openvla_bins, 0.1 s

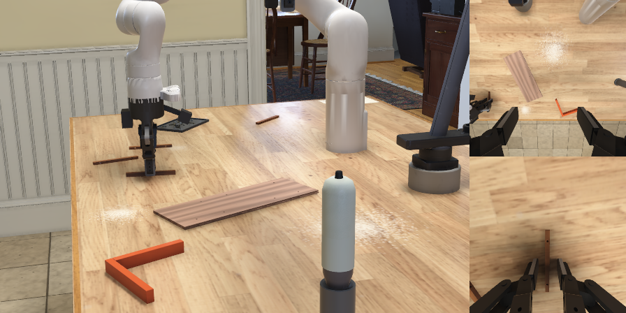R -184 13 1540, 3 96 27, 9 27 -96, 30. L 70 -245 1124, 3 96 27, 22 26 -94, 85. Camera 450, -3 -96 -27

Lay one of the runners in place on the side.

128 128 128 128 128 128 88 128 128 128 128 128 128 255
